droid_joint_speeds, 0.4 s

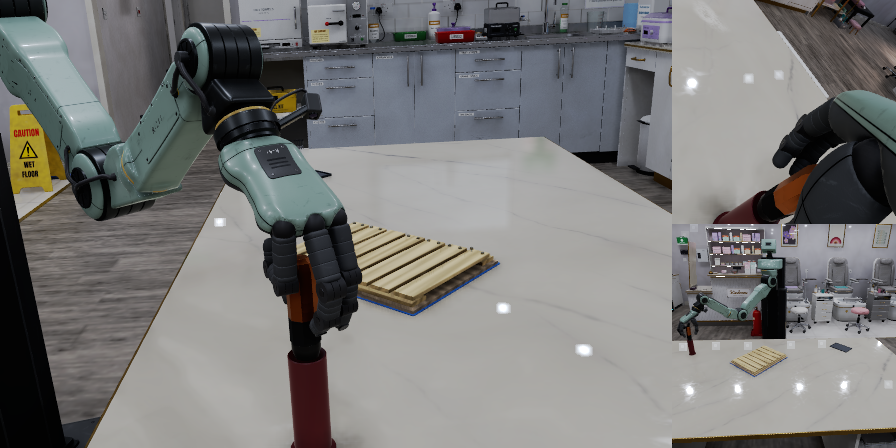R joints 34 48 79 -7 -90 9, 698 -422 166, 0 -1 -100, 70 -71 1, 56, tips 19 18 148, 31 94 150, 8 94 150, -13 48 79. Torso joints 510. Base. Camera 870 -999 445, -23 92 -32, 97 22 -5

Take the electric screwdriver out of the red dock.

[0.00, 0.20, 0.03, 0.00, -0.23, -0.03, 0.51, 0.000, 0.000, 0.000, 0.000, 0.000, 0.000, 0.000, 0.000, 0.000, 0.000, 0.000, 0.000, 0.000, 0.000, 0.000, 0.000]
